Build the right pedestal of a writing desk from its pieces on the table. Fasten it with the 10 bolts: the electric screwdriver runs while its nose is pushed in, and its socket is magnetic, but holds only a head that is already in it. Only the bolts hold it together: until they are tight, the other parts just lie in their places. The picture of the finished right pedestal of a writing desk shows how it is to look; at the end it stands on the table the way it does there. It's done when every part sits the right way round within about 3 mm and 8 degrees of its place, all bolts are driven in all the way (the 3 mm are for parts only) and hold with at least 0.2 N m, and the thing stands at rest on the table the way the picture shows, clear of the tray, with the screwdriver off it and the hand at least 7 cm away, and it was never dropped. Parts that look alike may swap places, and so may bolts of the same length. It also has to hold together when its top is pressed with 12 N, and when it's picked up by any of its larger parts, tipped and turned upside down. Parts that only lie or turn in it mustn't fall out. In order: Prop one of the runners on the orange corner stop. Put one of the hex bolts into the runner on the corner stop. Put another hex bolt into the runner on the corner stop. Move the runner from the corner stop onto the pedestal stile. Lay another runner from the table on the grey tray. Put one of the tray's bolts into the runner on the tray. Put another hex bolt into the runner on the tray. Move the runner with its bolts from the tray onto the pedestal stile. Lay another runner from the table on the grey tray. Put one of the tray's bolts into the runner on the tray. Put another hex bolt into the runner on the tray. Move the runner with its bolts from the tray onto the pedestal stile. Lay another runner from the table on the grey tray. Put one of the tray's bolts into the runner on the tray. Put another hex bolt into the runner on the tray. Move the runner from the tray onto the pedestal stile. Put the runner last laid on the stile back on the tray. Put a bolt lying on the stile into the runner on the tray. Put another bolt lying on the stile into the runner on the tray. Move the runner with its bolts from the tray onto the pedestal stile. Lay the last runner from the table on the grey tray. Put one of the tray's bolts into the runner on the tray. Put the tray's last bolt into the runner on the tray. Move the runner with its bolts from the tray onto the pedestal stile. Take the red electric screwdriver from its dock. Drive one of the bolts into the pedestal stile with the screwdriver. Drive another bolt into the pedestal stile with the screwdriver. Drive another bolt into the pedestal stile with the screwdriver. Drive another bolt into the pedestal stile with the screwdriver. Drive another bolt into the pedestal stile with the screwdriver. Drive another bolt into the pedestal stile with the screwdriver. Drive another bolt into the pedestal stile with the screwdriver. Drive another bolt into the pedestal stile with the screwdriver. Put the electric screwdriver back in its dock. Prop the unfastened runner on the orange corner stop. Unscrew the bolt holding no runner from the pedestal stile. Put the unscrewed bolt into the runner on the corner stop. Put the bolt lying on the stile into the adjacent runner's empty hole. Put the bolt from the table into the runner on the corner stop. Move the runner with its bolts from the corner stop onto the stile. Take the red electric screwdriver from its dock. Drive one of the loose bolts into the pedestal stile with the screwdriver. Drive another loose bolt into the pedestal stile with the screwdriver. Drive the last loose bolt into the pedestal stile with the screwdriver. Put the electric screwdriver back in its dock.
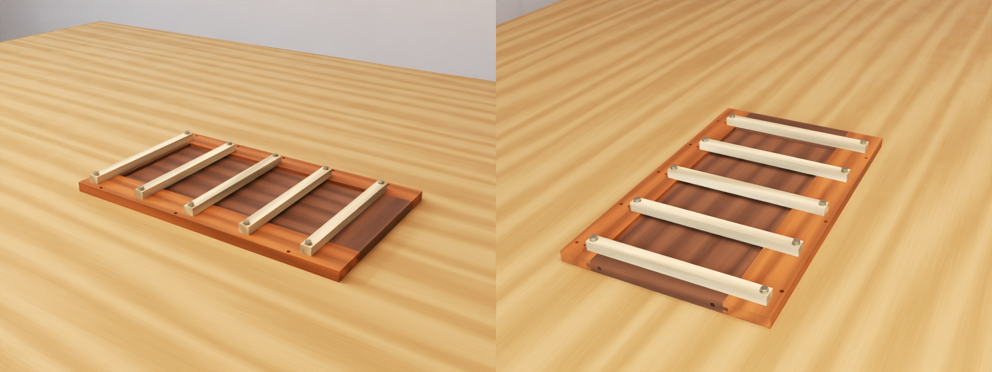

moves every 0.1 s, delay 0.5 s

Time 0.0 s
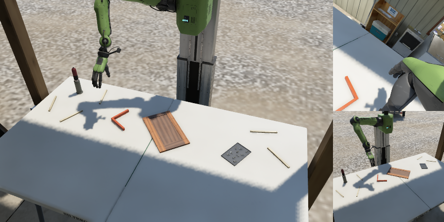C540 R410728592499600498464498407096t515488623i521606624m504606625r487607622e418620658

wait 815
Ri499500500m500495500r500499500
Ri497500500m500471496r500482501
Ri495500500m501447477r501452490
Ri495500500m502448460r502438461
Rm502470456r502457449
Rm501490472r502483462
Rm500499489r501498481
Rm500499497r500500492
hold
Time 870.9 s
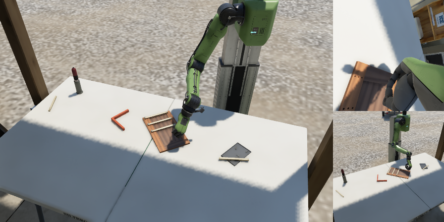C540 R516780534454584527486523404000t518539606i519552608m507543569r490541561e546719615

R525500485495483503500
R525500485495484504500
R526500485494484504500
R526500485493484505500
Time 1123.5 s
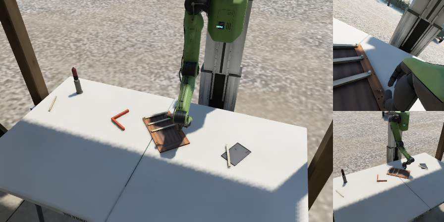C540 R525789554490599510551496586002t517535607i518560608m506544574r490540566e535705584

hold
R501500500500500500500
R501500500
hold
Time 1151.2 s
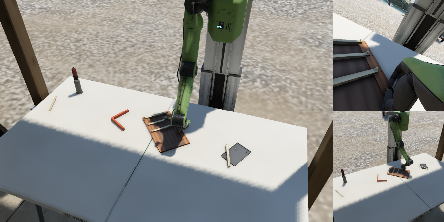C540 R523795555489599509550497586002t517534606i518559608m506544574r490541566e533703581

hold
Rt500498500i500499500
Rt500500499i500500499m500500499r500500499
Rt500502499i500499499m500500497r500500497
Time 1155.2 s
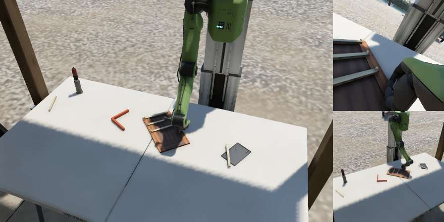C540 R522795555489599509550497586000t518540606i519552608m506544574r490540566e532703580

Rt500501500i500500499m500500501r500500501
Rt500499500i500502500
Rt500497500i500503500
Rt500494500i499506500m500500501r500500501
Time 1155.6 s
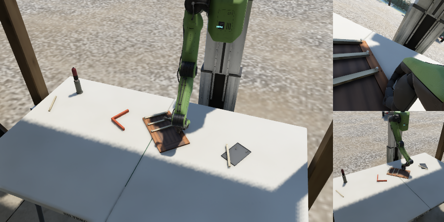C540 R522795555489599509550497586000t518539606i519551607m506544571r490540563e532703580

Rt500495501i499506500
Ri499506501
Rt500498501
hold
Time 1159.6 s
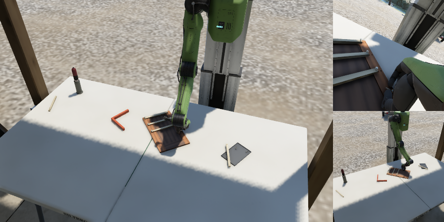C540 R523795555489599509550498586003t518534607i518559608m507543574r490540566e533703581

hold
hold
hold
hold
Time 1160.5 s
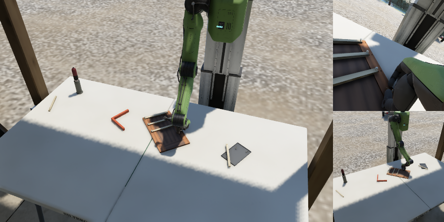C540 R523795555489599509550498586002t518535606i518559608m507543574r490540566e533703581

hold
Rt500499501i500500501
hold
hold
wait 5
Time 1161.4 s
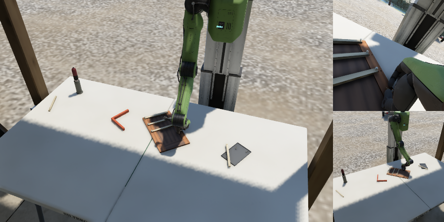C540 R523795555489599509550498586002t518535606i518559608m507543574r490540566e533703581

hold
hold
hold
Ri500501500
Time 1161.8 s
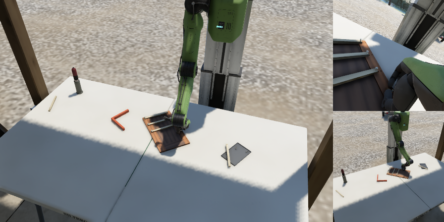C540 R523795555489599509550498586002t518535606i518559608m507543574r490540566e533703581

hold
hold
Rt499500500
hold
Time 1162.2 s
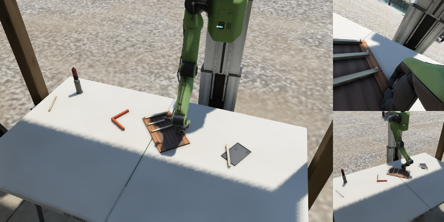C540 R523795555489599509550498586002t518535606i518559608m507543574r490540566e533703581

hold
Rt500500501
Ri499500500
hold
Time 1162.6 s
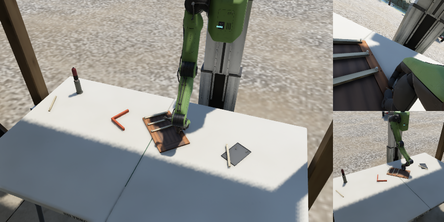C540 R523795555489599509550498586002t518535606i518559608m507543574r490540566e533703581

Ri499499501
Ri500500501
hold
R499501500
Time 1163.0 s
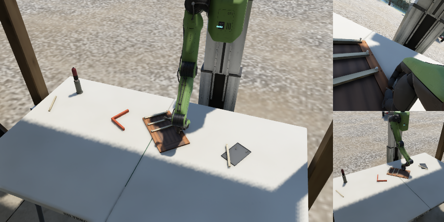C540 R523795555489599509550498586002t517535606i518560607m507543574r490540566e532703581

hold
hold
Rt500499501
hold
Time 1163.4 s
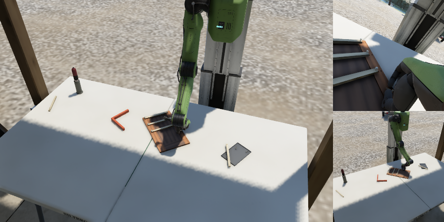C540 R523795555489599509550498586001t518535606i518559608m507543574r490540566e533703581

hold
hold
Rt500499500
hold
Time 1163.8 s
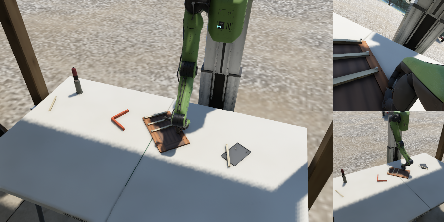C540 R523795555489599509550498586001t517535606i518559608m507543574r490540566e532703581

hold
hold
hold
hold
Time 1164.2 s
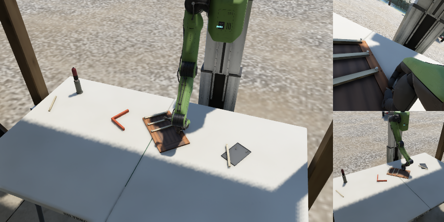C540 R522795555489599509550498586002t517535606i518559608m507543574r490540566e532703581

Rt500500501
hold
hold
hold
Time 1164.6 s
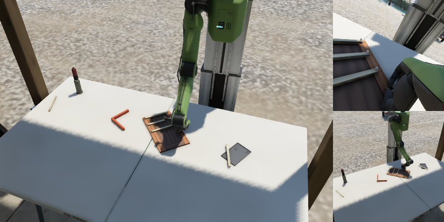C540 R523795555489599509550498586002t517535606i518559608m507543574r490540566e532703581

hold
hold
hold
hold
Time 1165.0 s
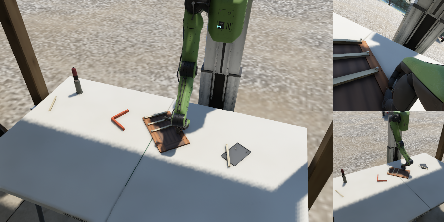C540 R522795555489599509550498586002t517535606i518559608m507543574r490540566e532703581

hold
hold
Ri499500500
hold
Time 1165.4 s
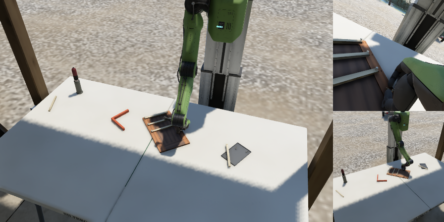C540 R522795555489599509550498586002t517535606i518559608m507543574r490540566e532703581

hold
hold
hold
Ri499500500
Ri499500500
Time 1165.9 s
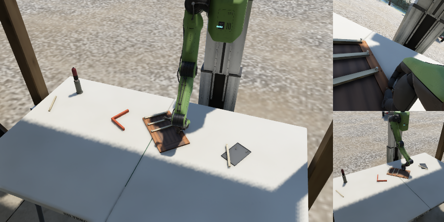C540 R522795555489599509550498586002t517535606i518559608m507543574r490540566e532703581

R500500500i500501500
Ri500500501
R501500500i500500501
R502500500i500499500
hold
R501501499
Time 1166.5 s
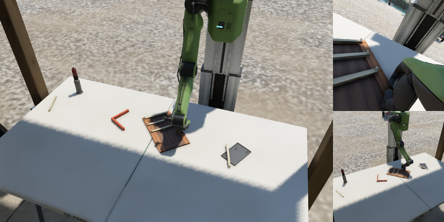C540 R522795555489599509550498586002t517535606i518559608m507543574r490540566e532703581

hold
Rt500500499i500501500
R500501500t500499500
hold
hold
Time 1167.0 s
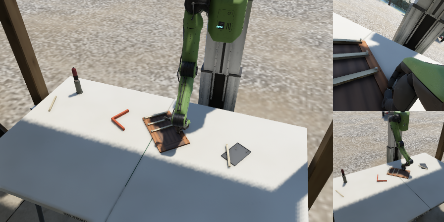C540 R523795555489599509550498586002t518535607i518559608m507543574r490540566e533703581

hold
Rt500502501i500498501
Rt499504501i500496501
Rt500504500i501495500
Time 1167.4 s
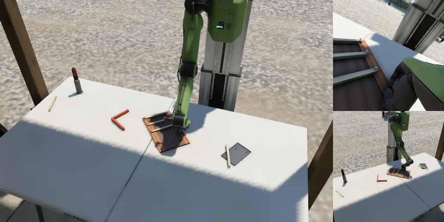C540 R523795555489599509550498586001t518535606i518559607m507543574r490540566e533703580

Rt500503500i501495500
Ri500495500
Ri500497500
Rt500498500i499500500
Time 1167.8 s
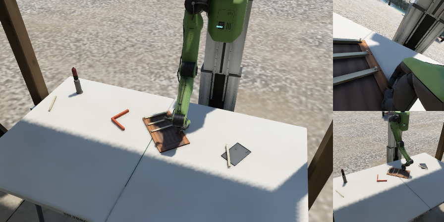C540 R523795555489599509550498586000t518535606i518558608m507543574r490540566e533703580

Rt500501499i500498499m500500499r500500498
Rm500500497r500500497
Rr500500497
Rm500500497r500500497
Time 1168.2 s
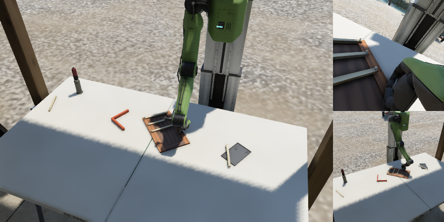C540 R523795555489599509550498586000t518539606i519552608m507543574r490540566e533703580

R500499500m500500497r500501498
R500494500r500501498
R500489500t500502499
R500487500
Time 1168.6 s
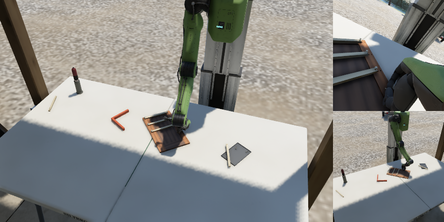C540 R523795555489599509550498586000t517539606i519551607m507543572r490540564e533703580

R500489501
R500494501
hold
hold
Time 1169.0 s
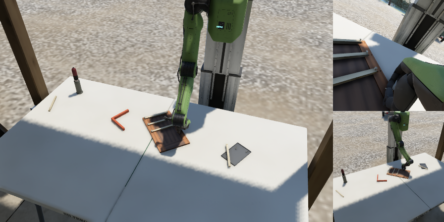C540 R523793555489599509550498586000t517539606i519551607m507544569r490541561e534705583

hold
hold
hold
hold
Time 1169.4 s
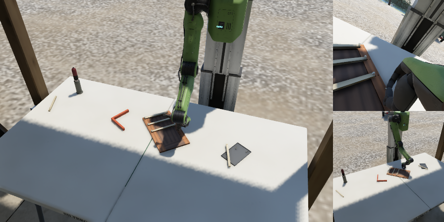C540 R523789555489599509550498586000t517539606i519551607m507543569r490541561e534706586

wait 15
Rt501502500
hold
hold
Ri500498499
Rt500502499
hold
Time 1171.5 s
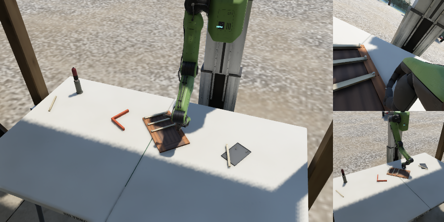C540 R523789555489599509550498586000t517539606i519551607m507543569r490541561e534706586

hold
hold
hold
hold
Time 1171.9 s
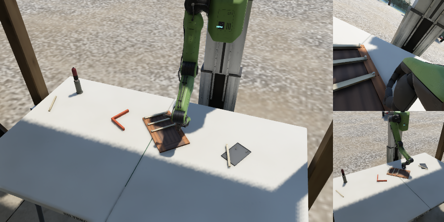C540 R523789555489599509550498586000t518539606i519551608m507543569r490541561e534706586

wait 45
Ri501497498
hold
hold
hold
hold
hold
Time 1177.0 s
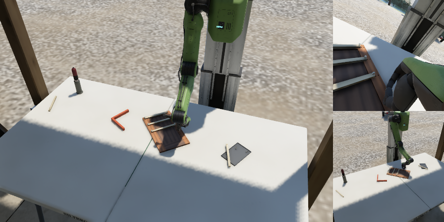C540 R523789555489599509550498586000t518539606i519551608m507543569r490541561e534706586

hold
R499496496500501501500
R497490490501503502500
R495485481499506505500
R492482473497508507500
R491484470495510509500
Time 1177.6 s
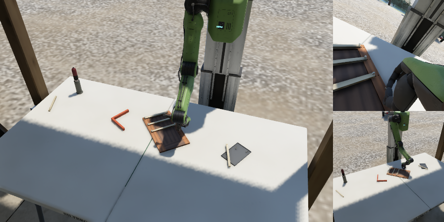C540 R523789555489599509550498586000t518539606i520551608m507543569r490541561e534706586

R491489471492511509500
R491494473490511509500
R491496473489511509500
R491498473488511508500
